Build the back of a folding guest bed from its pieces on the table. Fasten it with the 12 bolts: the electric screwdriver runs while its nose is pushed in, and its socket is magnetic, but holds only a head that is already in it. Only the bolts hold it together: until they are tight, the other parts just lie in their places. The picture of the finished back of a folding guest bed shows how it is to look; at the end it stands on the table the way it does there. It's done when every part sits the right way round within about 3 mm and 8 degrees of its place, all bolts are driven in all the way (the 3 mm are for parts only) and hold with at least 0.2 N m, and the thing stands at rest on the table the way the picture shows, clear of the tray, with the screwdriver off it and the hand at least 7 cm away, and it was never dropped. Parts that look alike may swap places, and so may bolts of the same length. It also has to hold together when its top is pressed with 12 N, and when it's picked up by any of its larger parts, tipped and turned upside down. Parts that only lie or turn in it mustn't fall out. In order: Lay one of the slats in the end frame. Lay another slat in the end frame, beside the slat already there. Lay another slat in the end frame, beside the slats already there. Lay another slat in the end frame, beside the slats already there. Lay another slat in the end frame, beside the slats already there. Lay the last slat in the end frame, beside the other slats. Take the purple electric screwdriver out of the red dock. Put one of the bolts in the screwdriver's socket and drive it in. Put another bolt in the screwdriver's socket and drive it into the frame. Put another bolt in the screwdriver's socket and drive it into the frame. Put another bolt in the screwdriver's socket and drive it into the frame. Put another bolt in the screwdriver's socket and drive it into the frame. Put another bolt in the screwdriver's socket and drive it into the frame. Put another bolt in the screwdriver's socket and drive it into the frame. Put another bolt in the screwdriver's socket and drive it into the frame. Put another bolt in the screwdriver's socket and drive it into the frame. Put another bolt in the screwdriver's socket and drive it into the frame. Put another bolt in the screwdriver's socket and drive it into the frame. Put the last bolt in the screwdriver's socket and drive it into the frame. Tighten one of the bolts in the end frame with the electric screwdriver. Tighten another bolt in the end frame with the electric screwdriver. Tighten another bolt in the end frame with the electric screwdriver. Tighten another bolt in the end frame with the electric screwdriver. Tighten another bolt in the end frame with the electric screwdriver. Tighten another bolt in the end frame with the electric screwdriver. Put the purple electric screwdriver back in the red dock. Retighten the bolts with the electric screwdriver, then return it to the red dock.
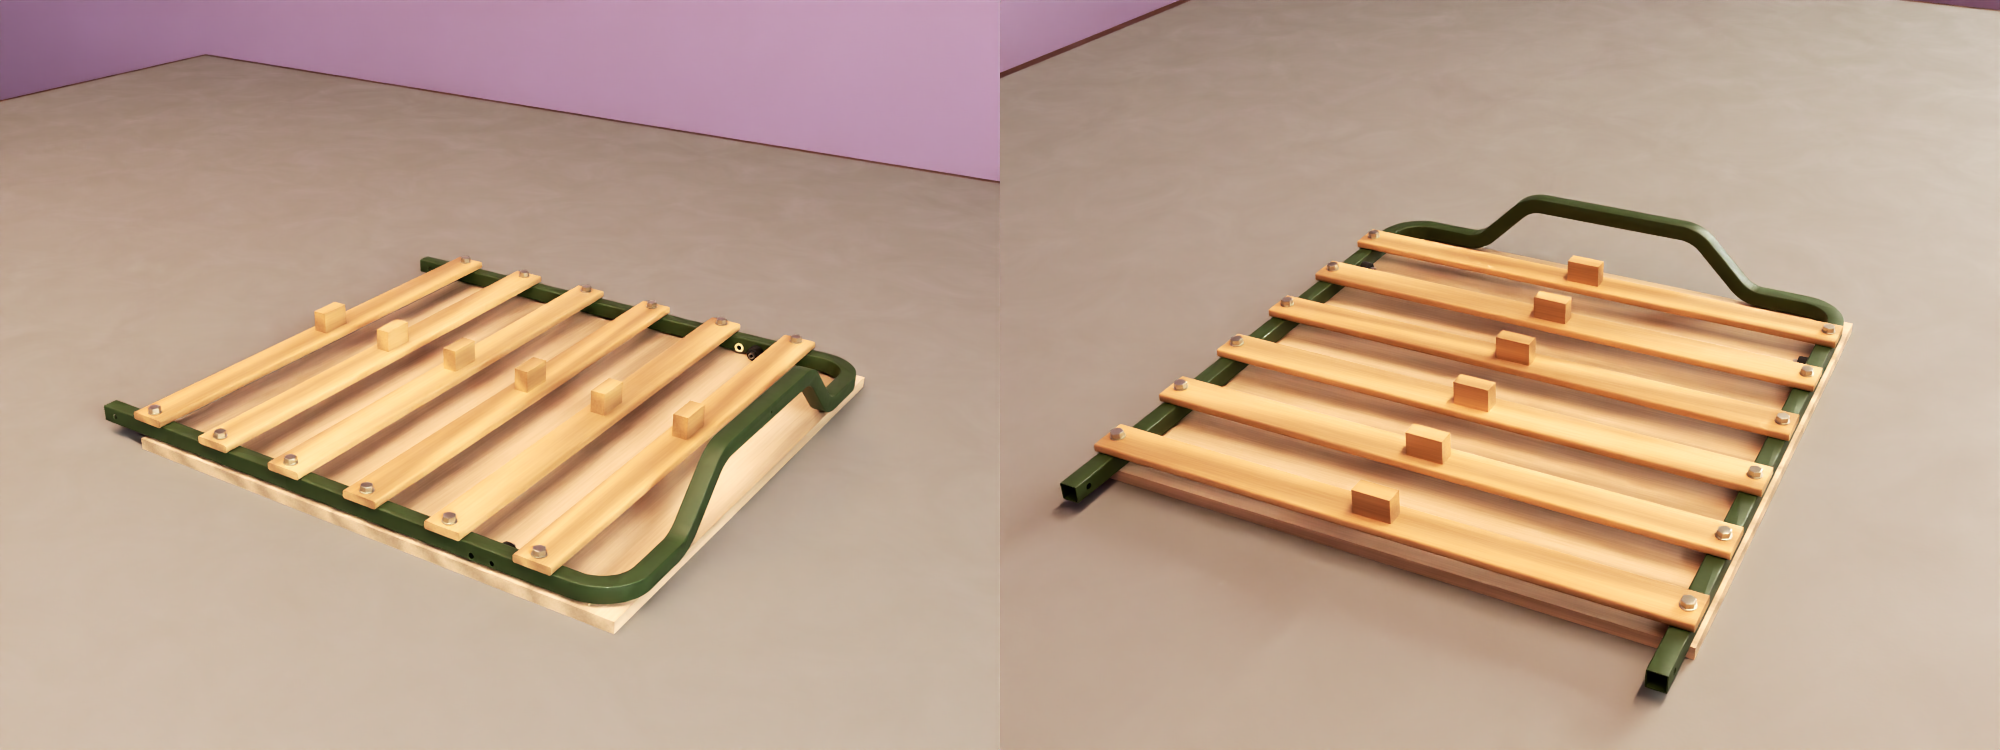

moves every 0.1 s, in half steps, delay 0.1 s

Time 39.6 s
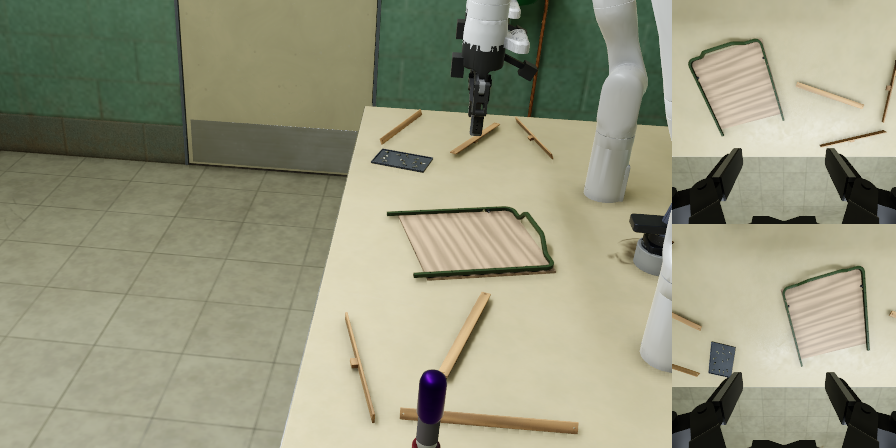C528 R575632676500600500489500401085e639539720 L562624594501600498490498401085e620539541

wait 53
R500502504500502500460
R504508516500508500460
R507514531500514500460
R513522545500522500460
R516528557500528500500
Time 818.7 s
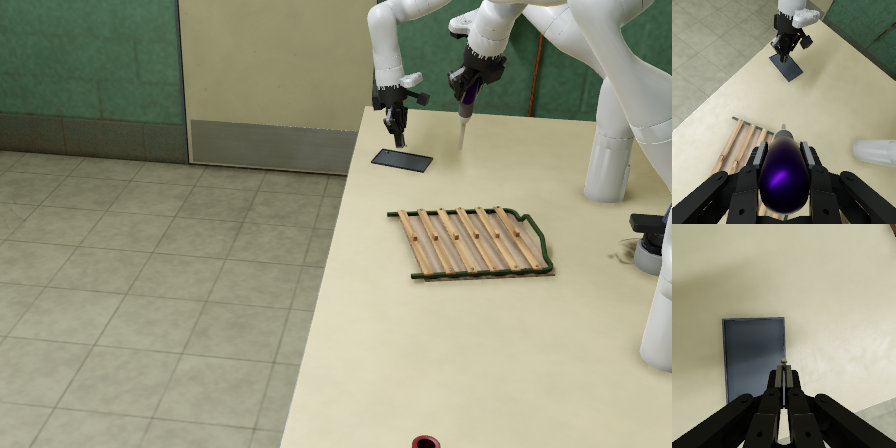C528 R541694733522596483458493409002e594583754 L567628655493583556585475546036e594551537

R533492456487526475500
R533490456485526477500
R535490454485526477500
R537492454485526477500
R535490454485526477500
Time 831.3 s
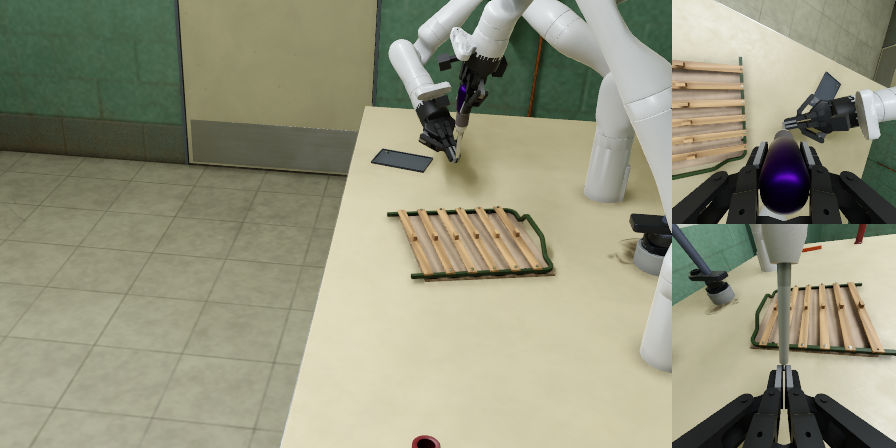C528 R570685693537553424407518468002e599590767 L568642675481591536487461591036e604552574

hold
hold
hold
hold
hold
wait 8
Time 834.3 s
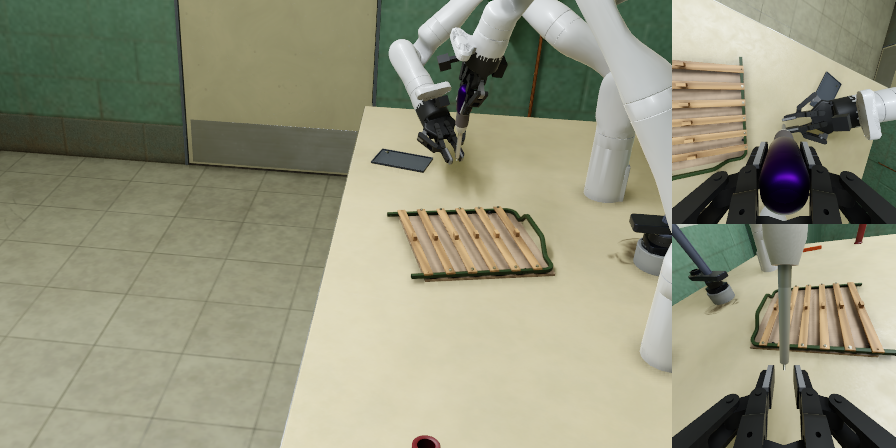C528 R570685693537553424407518468017e599590767 L568643675481592536487462591036e604552574

hold
hold
hold
hold
hold
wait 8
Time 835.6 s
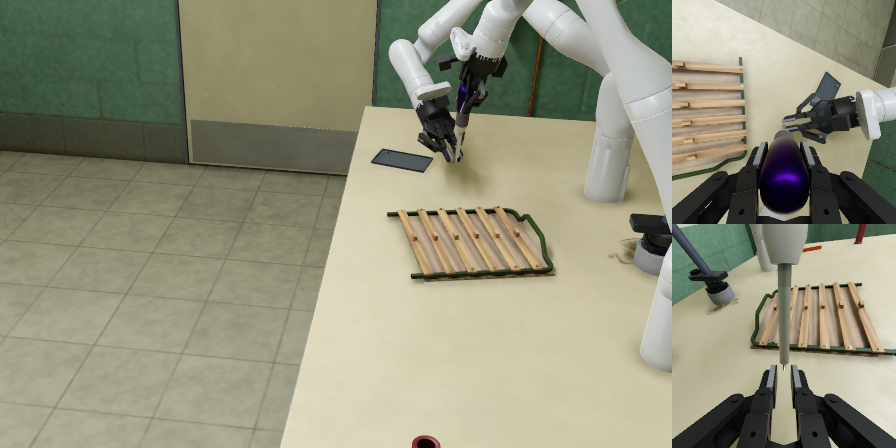C528 R570685693537553424407518468015e599590767 L568643675481591536487461591036e604552574

hold
hold
hold
hold
hold
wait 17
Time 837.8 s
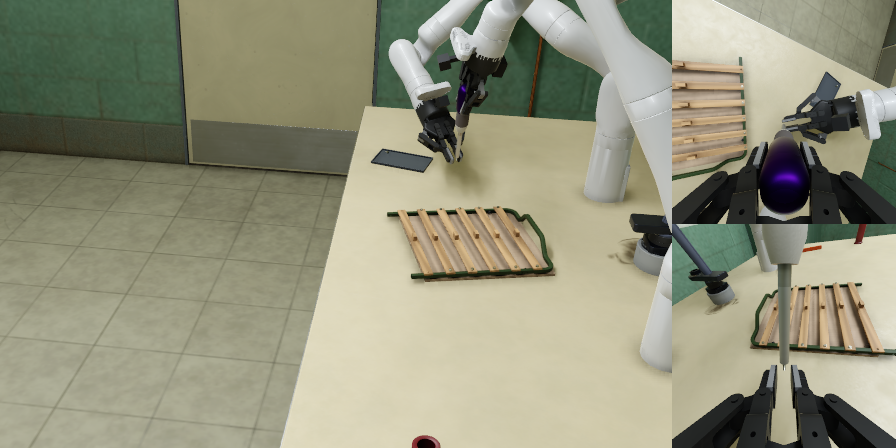C528 R570685693537553424407518468015e599590767 L568643675481591536487461591036e604552574

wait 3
R497496506 L500488496
R492490519500500500497 L499476490
R482486534504498502500e501492494 L496466478
R473486547509496505500 L492472463496500500500
R468494554515494510500 L484488443492500501500
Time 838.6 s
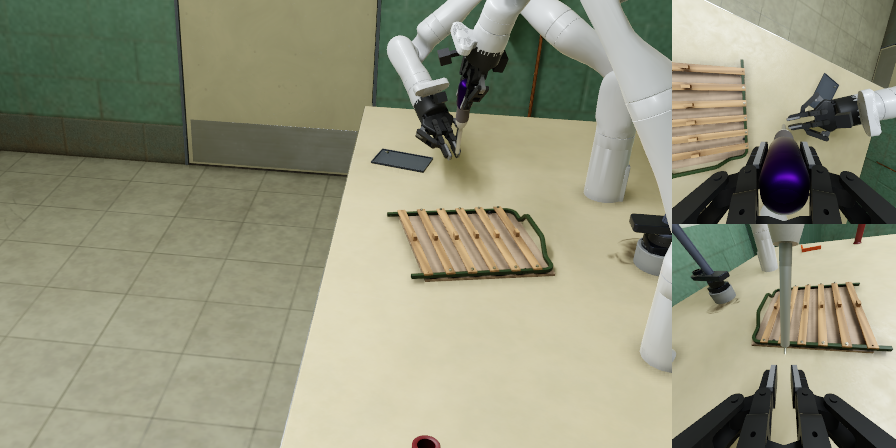C528 R568683697536554424407518468014e600590767 L568638673481591536487461591036e605550571

R464508560524494516500 L480502428490500501500
R462514560528492519500 L476516412488500501500
R461516563530492519500 L476516406486500502500
R461518565530492519500 L476518404486500502500
R457516565530490519500 L474520404486500502500
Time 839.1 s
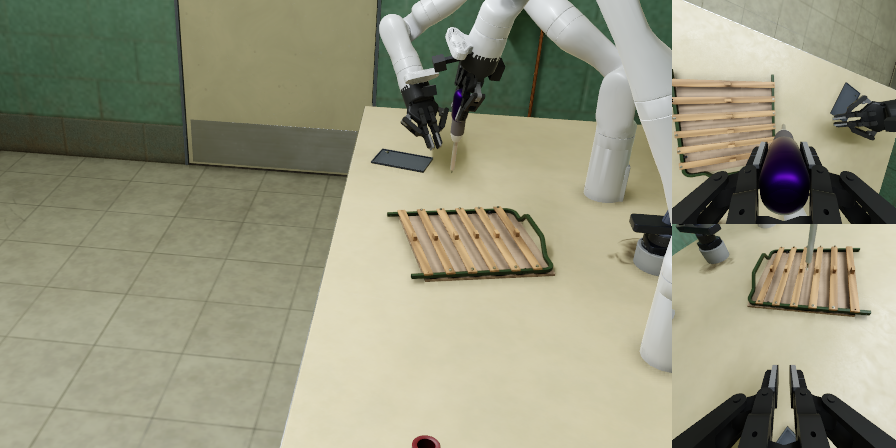C528 R558686713532573440407512465012e600584762 L563640653480594527487470595036e608546562

R459518567530492519500 L471520403486500502500
R461518565530492519500 L472516405484500502500e503494468
R461518565530492519500 L474516406484500502500
R461516567530492519500 L474516406486500502500
R459516567530492521500 L471518403486498502500
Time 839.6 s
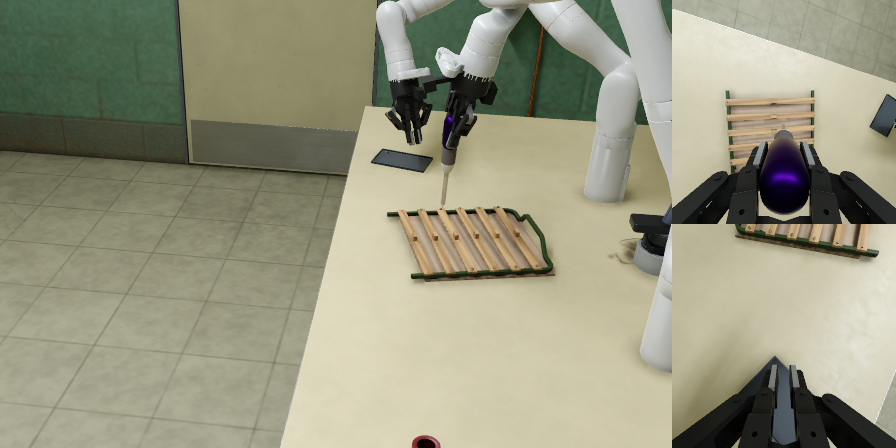C528 R547691731521591464408506460012e600579756 L556645627478597514488483598036e610543552

R457518565530492521500 L469518403486498502500
R459518563530492519500 L472520408486500500500
R461512563530492519500 L475522416488500501500
R467520550526492517500 L481528438490500501500
R478530537519494512500 L492532461494500501500
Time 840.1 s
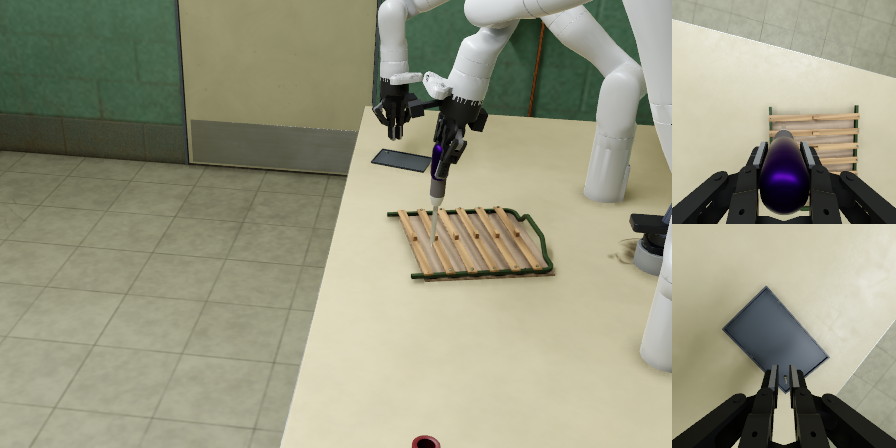C528 R536695750506599491411501455012e600575751 L548651602477597502488495599036e612542546

R488536519511498507500 L498534480496500500500
R497532506 L499530492
R500522502502500502500 L502518500
hold
hold
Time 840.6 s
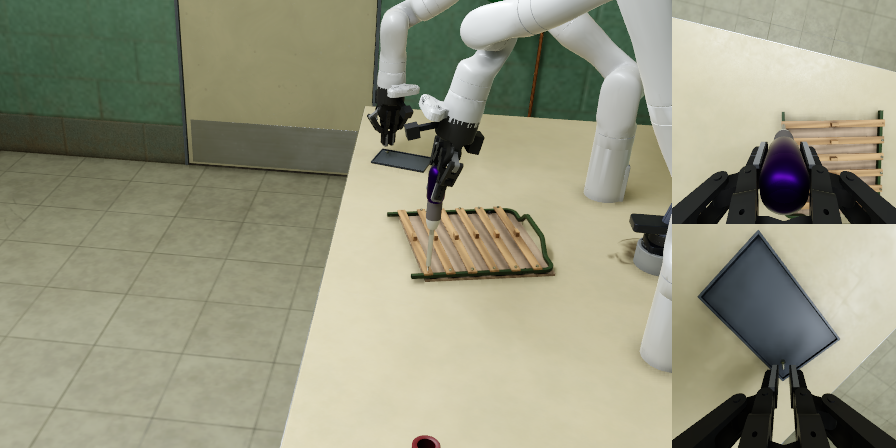C528 R532703755500600501412501453012e597576750 L547659596477597499488498599036e610543547

hold
hold
hold
hold
hold
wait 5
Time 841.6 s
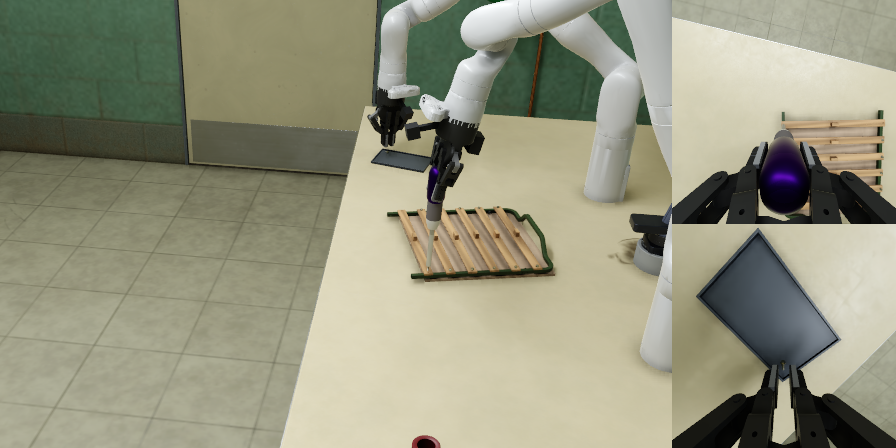C528 R533703755500600501412500452012e598576750 L547659596477597499488498599036e610543547

hold
hold
hold
hold
hold
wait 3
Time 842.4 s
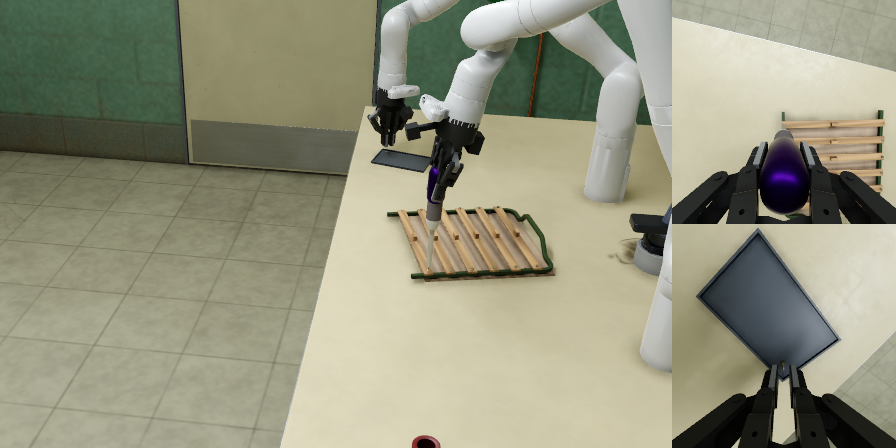C528 R533703755500600501412500452012e598576750 L547659596477597499488498599036e610543547

hold
hold
hold
hold
hold
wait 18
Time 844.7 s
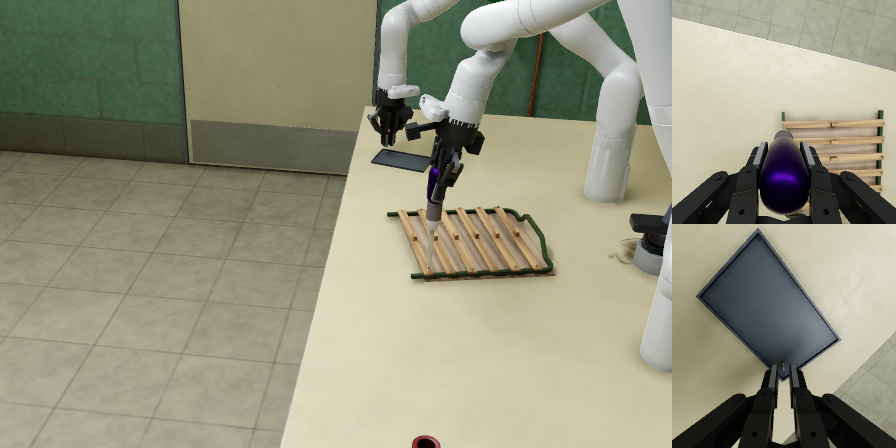C528 R533703755500600501412500452012e598576750 L547659596477597499488498599036e610543547

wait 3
R500502500
R502508500500498500500 L500500500
R502514502 L502502500
R502518502 L502504500
R500516502 L500502500
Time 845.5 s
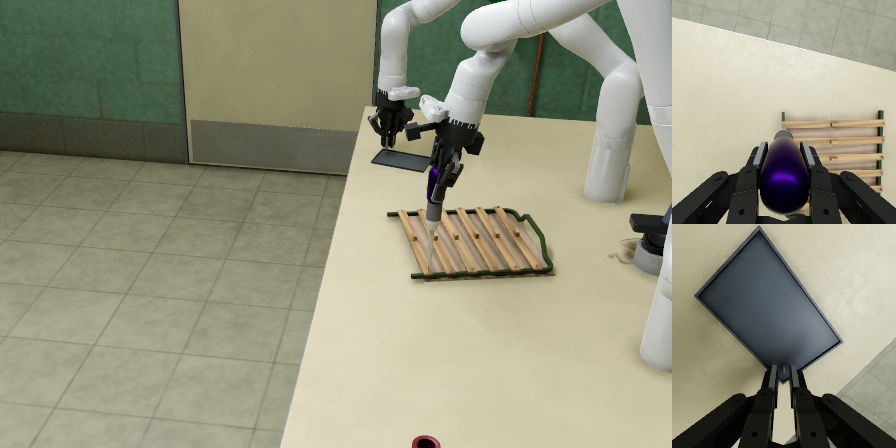C528 R533704755500600501413500452012e597577750 L547659596477597499488498599036e610543547

R500514500 L500500500
R500510500 L500500500
R500508500
R500506500
L502498500
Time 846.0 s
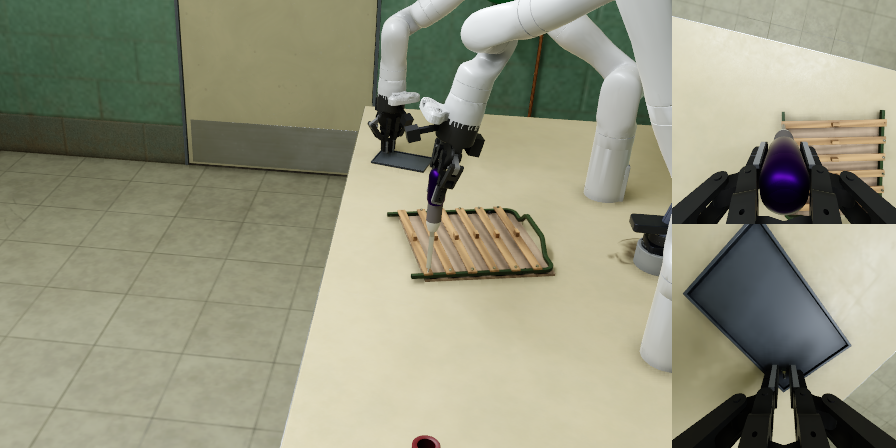C528 R533708755500600501412500452012e596578751 L547660596477597499488498599036e609543547

R500502500500500500496
L500498502
L496498502
L496498500
R502502496
